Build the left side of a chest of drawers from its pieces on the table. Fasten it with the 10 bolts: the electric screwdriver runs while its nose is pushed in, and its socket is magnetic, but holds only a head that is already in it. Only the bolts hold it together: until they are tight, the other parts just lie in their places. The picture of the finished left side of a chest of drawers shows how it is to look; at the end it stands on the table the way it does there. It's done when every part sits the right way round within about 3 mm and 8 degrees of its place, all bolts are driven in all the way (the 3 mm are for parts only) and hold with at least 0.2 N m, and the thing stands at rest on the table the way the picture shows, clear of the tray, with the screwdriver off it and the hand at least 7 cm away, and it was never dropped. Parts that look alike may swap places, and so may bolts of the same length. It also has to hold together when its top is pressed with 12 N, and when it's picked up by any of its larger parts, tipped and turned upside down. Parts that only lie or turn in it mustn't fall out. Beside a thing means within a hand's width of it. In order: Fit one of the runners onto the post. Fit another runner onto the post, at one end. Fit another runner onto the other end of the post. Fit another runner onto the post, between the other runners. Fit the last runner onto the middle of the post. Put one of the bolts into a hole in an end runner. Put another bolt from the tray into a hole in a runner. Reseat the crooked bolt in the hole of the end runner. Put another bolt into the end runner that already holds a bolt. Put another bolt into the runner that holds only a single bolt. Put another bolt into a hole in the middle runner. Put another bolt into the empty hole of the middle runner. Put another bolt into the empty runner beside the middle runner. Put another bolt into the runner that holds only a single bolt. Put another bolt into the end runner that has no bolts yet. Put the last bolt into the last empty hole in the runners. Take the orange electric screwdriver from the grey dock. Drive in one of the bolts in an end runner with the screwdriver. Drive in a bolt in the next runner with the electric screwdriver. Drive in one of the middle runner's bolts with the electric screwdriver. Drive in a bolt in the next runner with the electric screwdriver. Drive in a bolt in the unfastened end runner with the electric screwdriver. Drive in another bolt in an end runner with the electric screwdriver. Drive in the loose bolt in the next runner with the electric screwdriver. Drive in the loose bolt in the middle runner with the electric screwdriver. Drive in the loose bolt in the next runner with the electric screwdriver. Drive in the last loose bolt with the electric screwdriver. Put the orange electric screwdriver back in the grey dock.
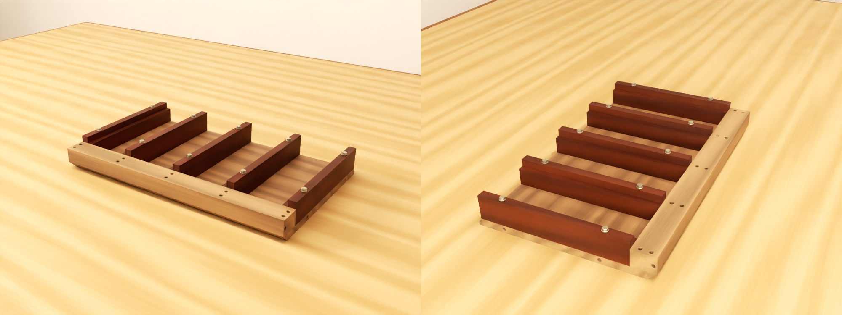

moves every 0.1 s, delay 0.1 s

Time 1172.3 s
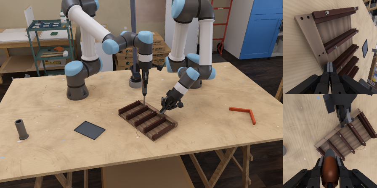C532 R508665538501600500504500400030 L534703524442578477427438471000

hold
hold
hold
hold
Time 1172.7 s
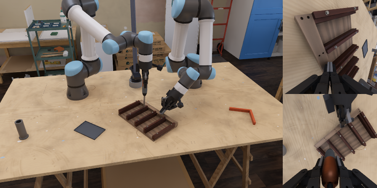C532 R508665538501600500504500400030 L534703524442578477427438471000

hold
hold
hold
hold
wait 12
